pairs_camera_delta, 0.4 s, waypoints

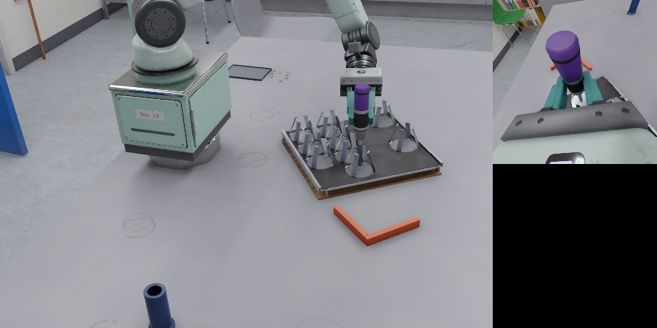R 259 -106 1363, -9 88 -47, -99 -1 16, 33. Camera 812, -7 -85 -52

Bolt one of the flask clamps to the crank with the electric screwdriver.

position x=+1 y=+8 z=+5 rotation rx=-0.1 ry=+0.0 rz=+0.0 grip=-33
